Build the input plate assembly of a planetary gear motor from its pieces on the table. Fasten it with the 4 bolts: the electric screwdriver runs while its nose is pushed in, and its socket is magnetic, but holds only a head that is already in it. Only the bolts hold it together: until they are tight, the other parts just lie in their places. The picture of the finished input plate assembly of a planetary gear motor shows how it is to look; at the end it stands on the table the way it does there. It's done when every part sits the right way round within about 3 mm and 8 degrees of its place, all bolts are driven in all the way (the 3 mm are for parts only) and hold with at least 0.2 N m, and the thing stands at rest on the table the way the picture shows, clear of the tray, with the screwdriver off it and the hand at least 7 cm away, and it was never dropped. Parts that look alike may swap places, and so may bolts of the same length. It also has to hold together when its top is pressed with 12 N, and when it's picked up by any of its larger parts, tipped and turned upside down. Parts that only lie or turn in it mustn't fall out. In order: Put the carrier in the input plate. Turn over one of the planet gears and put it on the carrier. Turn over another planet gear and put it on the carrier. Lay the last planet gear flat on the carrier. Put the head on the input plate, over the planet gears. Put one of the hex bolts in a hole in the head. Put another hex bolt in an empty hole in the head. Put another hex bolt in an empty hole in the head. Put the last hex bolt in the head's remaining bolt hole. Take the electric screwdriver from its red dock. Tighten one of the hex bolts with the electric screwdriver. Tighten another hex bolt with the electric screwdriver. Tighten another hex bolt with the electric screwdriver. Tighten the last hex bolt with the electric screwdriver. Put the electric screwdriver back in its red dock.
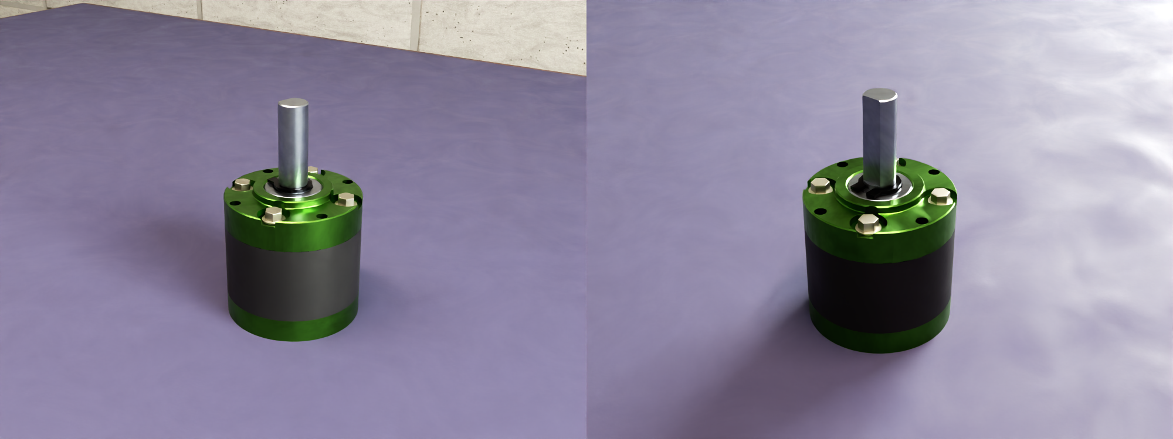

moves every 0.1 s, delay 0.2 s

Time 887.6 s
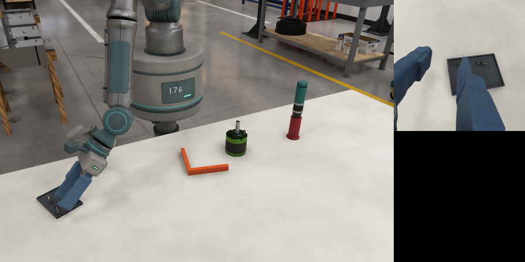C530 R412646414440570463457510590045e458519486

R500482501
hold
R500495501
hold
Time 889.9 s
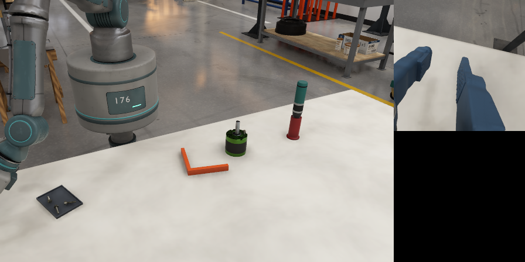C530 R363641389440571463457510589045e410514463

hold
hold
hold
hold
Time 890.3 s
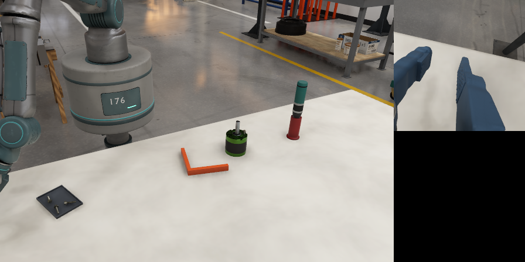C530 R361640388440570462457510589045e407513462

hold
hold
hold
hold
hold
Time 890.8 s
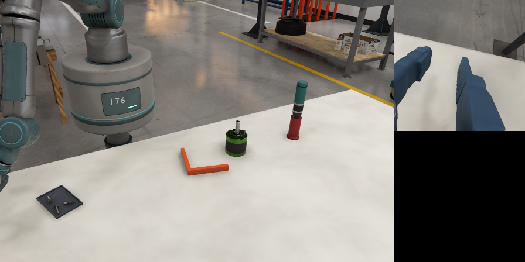C530 R360640388440571463457510589045e407514462

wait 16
R502496501500499500500
R507491498502495499500
R512487496503491498500
R517487494505486497500
R520490494506483496477
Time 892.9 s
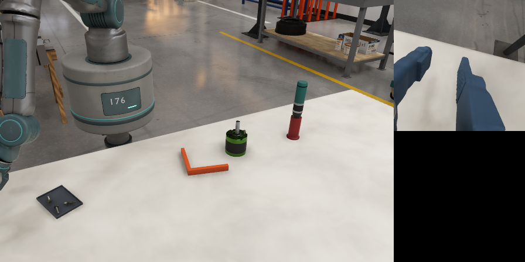C530 R362639387442572461453509588045e407512462

R520493495506481496500
R519494496506481496500
R518495496506481496500
R519494495505481496500
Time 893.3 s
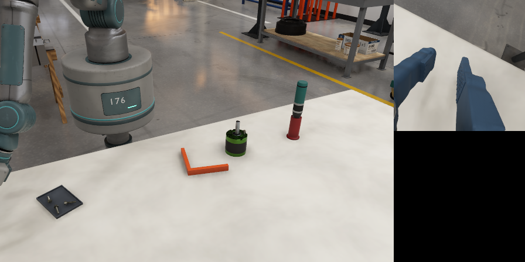C530 R370636384456578455433505574024e407506465

R519495497504481495500
R520494499504481495500
R519495501504481495500
R519496502503481494500
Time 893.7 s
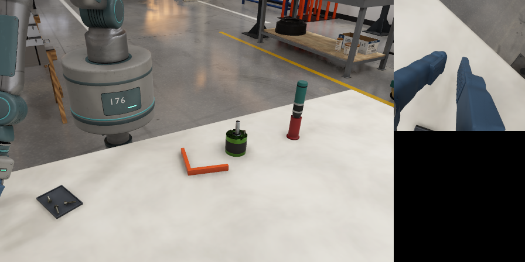C530 R377634382473583451416505554022e405503468

R519497503502481494500
R519497504502481494500
R519498506501481494500
R518498507501481494500
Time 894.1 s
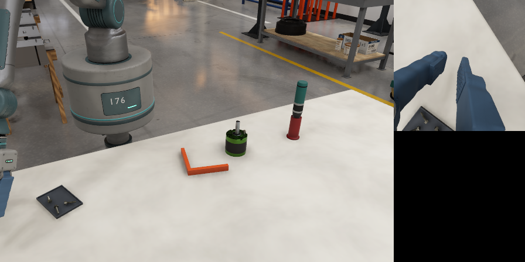C530 R385633381493587451405510530022e402500469

R518498507500481495500
R517498508499481495500
R515498508499481496500
R514497509499481496500
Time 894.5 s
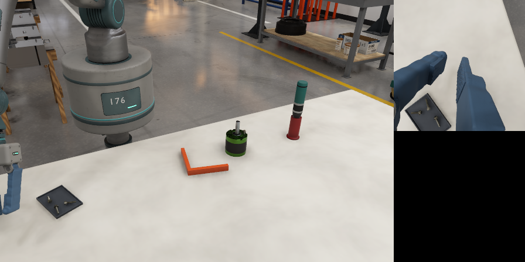C530 R392632383513587452401516504022e399500470

R514498509498481496500
R513498509497481496500
R513499509497481496500
R514499509497481496500
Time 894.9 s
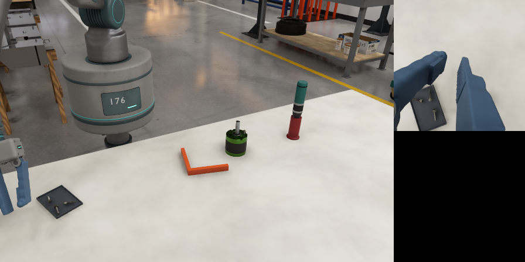C530 R398632386530585456405521477022e396501470

R514499509497481496500
R512498509496481496500
R511499511495481496500
R511500512495482495500
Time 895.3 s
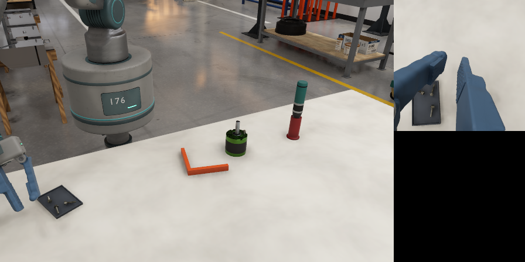C530 R404632389545581463416524451022e393504470

R512501512495482495500
R511501511495482495500
R511501512495482494500
R509501513495482494500
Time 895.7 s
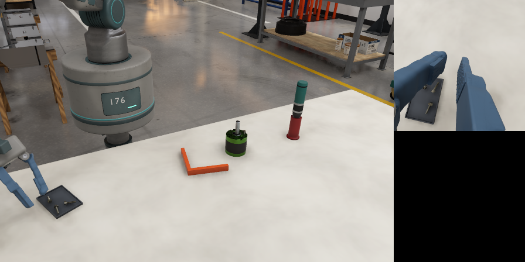C530 R408633393559576471434524429022e390509468

R509503514494482494500
R508503513494482493500
R508503514494483493500
R506503515494483493500
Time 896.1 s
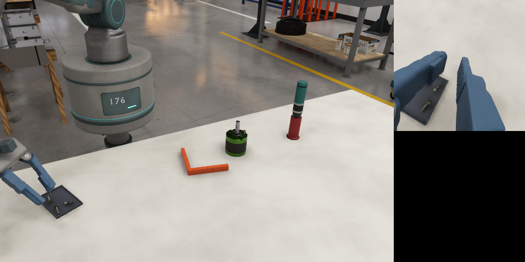C530 R412634398570569482456522413022e387515466

R506503515493483492500
R505505516493483492500
R505506516493484491500
R504506517493484491500
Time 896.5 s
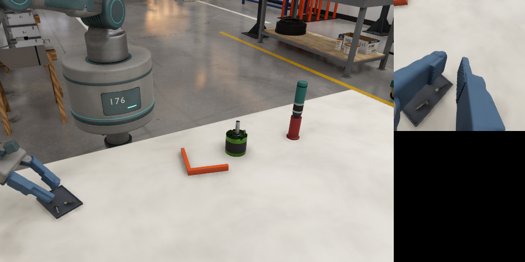C530 R415636403580560495481517403022e385523464

R503506517493484491500
R503507517493484490500
R503508518493484489500
R503510519493485489500
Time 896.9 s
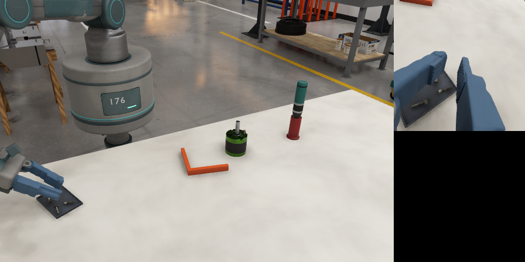C530 R416639409586550509506507400022e383533462

R502511519493485489500
R502512518494487490500
R502513513496492494500
R501511509
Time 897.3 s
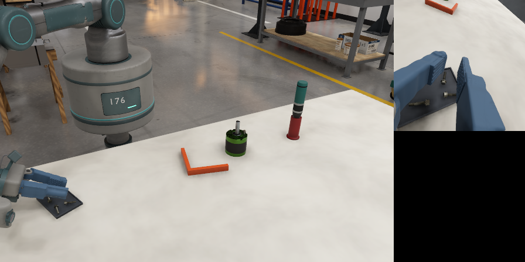C530 R417644416589539523528495404022e383546461

R501506505500499499500
hold
hold
R500498501
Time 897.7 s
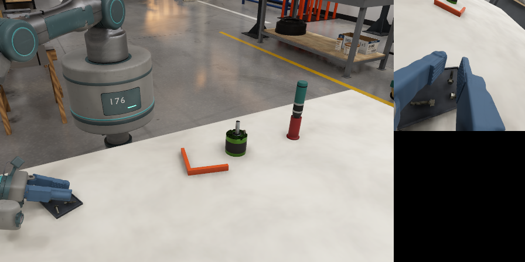C530 R418648419589535527532491406022e383554461

R500498501
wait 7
R501501501500500501493
R501505501
R501509501499499501500
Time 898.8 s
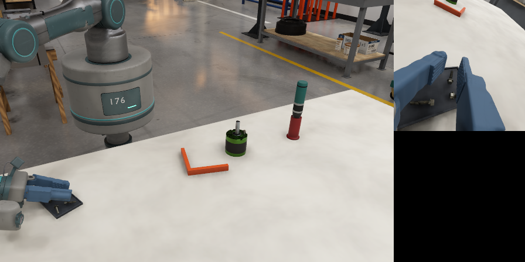C530 R418648419589535527532491406022e383554461

R500509501
R501507501
R500505501
R500503501
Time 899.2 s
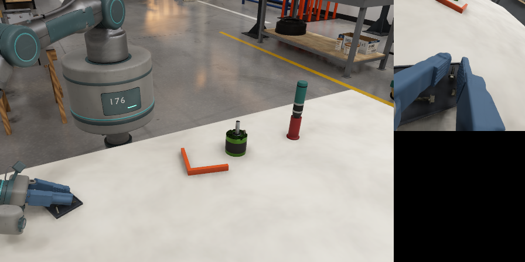C530 R418652419589537528533491406015e383557460

R500500501
R501499501500500500500
hold
hold
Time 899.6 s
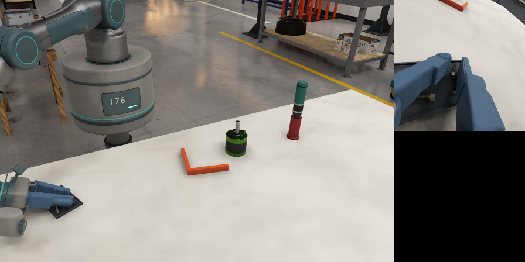C530 R418653419589536528533491406015e383559461

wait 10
R500499502500500500492
hold
hold
hold
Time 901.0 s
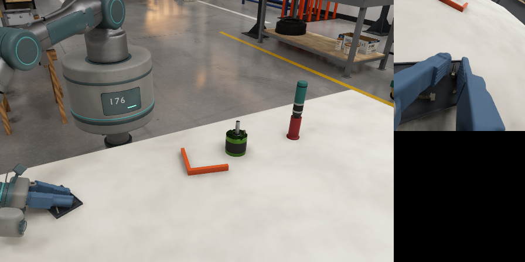C530 R418653419589536528533491406012e383559461

hold
R501499502500500500497
R501499501500500500497
R501498501500500500497
R501496501500500500497
R500494501500500500497
R500492501
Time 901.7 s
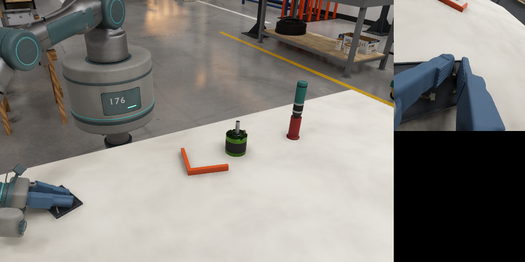C530 R418653419589536528533491406010e383560461

R500490501499500500497
R501490502
R500494502500500500500
R500497501500500500497
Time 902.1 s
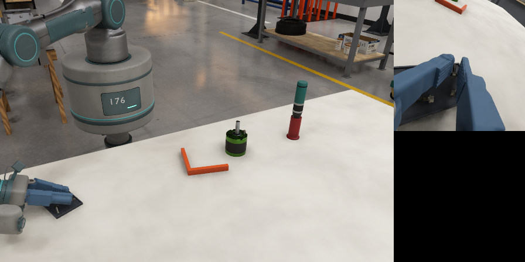C530 R418650419589536528533491406010e383557461

R500499501500500500497
hold
hold
hold
hold
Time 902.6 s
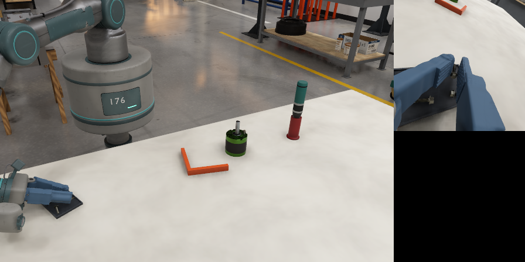C530 R418650419589536528533491406010e383556460

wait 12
R501498502
R505494504499499500500
R510490507498497499500
R519489513494493498500
R526490520491489497500
R530491523489486496500
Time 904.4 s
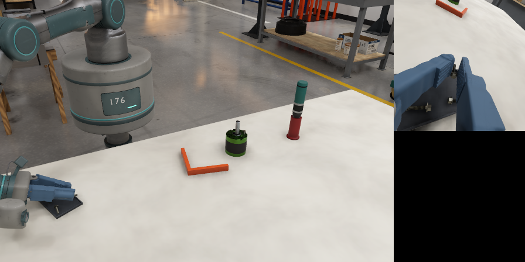C530 R420647420589536529535489407010e384553460

R530492523488485496500
R529493522488485496500
R528492520488485495497
R526493520488485495500
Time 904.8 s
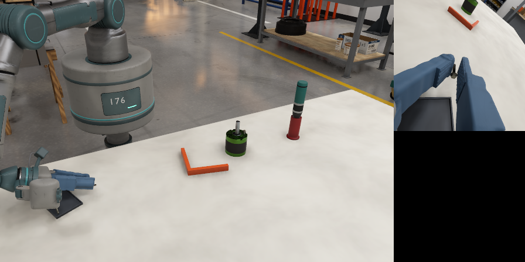C530 R432645429584537540551472419010e392545458

R525494520488485495497
R524495519488485496500
R523495517488485496500
R522495516488486496500
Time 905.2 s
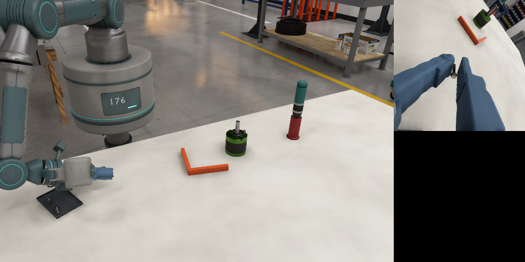C530 R443643436577540550564456437010e401538456

R521495516488486495497
R520495516488485495500
R520495516488485496500
R521495516488486496500
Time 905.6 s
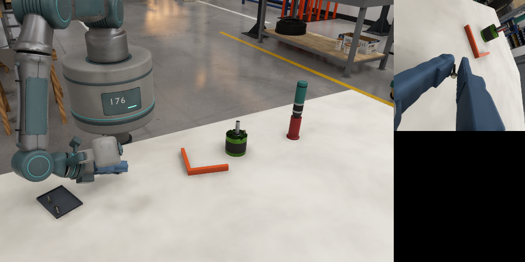C530 R452641442568545558572443461010e411532456

R521495515488486496500
R521495514488485496497
R520495514488485496497
R520495514488486495500
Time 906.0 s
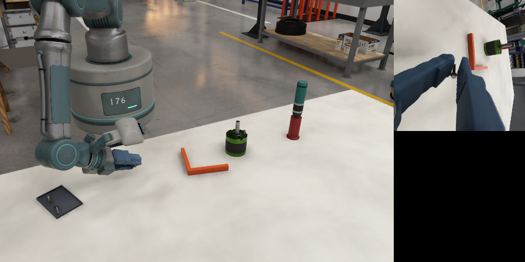C530 R461640448558553562574434487010e421525457

R520496515488486495500
R520496515488486496497
R521496514488486496500
R520496513488486496500
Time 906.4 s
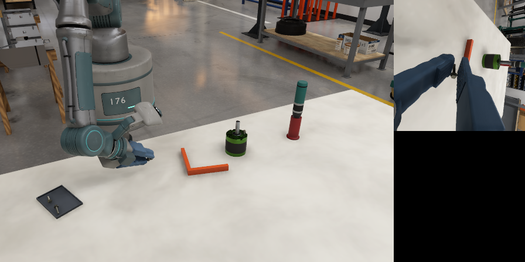C530 R469639453548560563570430514010e431518460

R520497514488485495497
R519497515489485495500
R519496514488486496500
R519496514488486496500
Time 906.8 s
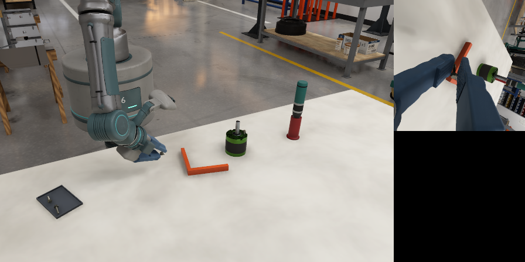C530 R478638458539569561560430540010e440511464

R519496514488486496500
R520496514488485496497
R520495513488485495500
R520495513488486495497
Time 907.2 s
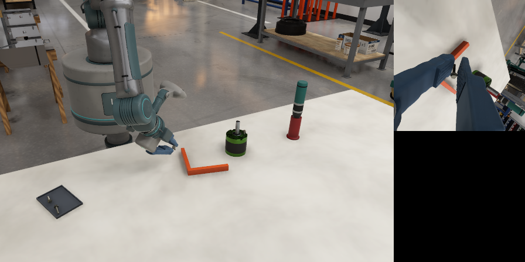C530 R485637464531577556546436562010e449504470

R520495513488486495500
R521495513488486496500
R522496514488486496500
R523496515488486495500
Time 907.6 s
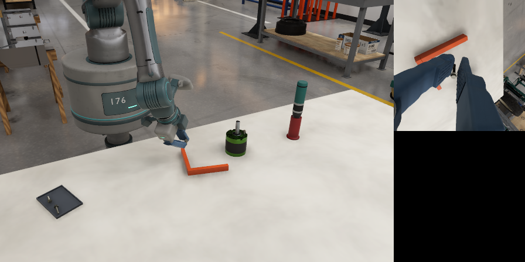C530 R494635469525584548527446580010e457498477

R523495515488485495497
R524495516488485495497
R525496516488486495500
R526496517488486495500
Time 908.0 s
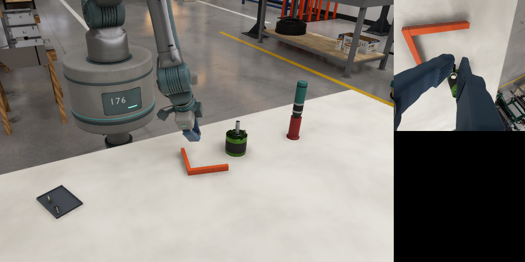C530 R504634474521590537506461592010e464492486

R527495517488486495497
R529494518488485495500
R531495519488485496500
R530496518489487496497
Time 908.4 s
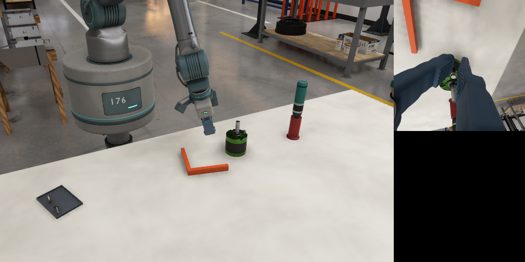C530 R515633481520595525485478596010e472487496

R526498517491490496500
R518501512495494497500
R511505507498497498500
R505505503500499499497
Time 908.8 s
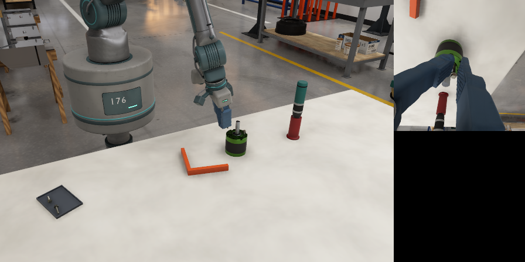C530 R527632487521597515467493594010e479485506

hold
hold
R499498501
hold
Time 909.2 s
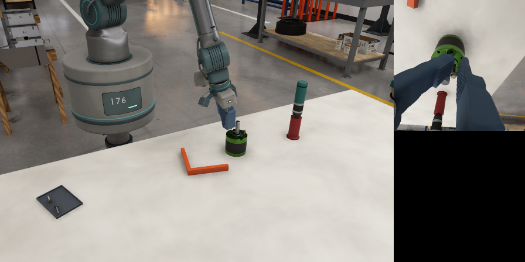C530 R530634488522596515466494594010e481487507

hold
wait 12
R497500497499500500500
R495503493
R494506492
